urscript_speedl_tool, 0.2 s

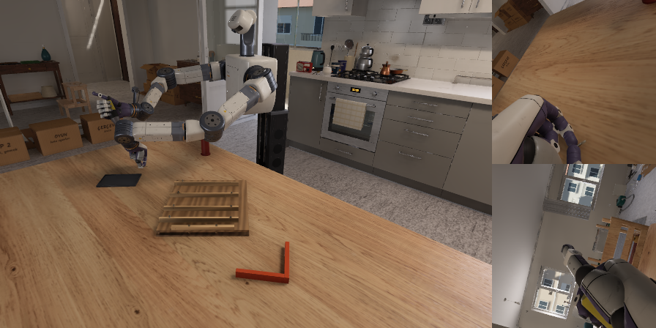R -575 280 1156, 6 -44 -90, -99 12 -12, 0, tips 67 94 80, 21 40 81, 5 40 80, -11 38 78, -29 45 75. L -435 548 1105, -1 100 -1, 6 -1 -100, 0, tips 18 -41 105, 19 -53 107, 7 -45 62, -10 -43 56, -22 -42 51. Base. Camera 564, 1 43 90, 100 -1 0

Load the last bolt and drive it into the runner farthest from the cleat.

speedl(in_tool([0.000, 0.000, 0.000, 0.00, 0.00, 0.00]), a=5) # right
rq_move(255) # right
set_thumb([0.000, 0.000, 0.000]) # right
set_index([0.000, 0.000, 0.000]) # right
set_middle([0.000, 0.000, 0.000]) # right
set_ring([0.000, 0.000, 0.000]) # right
set_little([0.000, 0.000, 0.000]) # right
speedl(in_tool([0.048, -0.066, 0.030, 0.00, 0.00, 0.75]), a=5) # left
rq_move(255) # left
set_thumb([0.000, 0.000, 0.000]) # left
set_index([0.000, 0.000, 0.000]) # left
set_middle([0.000, 0.000, 0.000]) # left
set_ring([0.000, 0.000, 0.000]) # left
set_little([0.000, 0.000, 0.000]) # left
set_base([0.000, 0.000, 0.00])
